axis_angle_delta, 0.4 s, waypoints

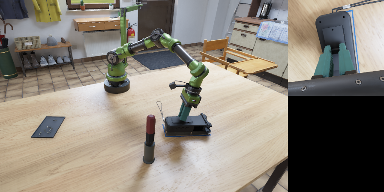R 453 -295 83, -16 -15 -98, -35 93 -9, 17. Camera 453 -982 584, -22 83 -52, 96 28 3

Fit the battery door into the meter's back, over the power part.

position: -0.2 0.1 -0.3; gripper: 0.0
